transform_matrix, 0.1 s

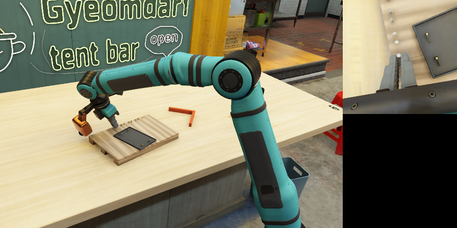R 770 251 51, 5 -44 -90, -99 -11 0, 6. Base. Camera -257 784 725, 68 -56 -47, -60 -80 7
matrix: 0.095 -0.994 0.050 0.770 -0.894 -0.108 -0.436 0.251 0.439 -0.003 -0.899 0.051; gripper: 0.006
base: 0.000 0.000 0.000

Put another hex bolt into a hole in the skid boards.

matrix: 0.096 -0.994 0.050 0.770 -0.894 -0.108 -0.436 0.252 0.438 -0.003 -0.899 0.048; gripper: 0.000
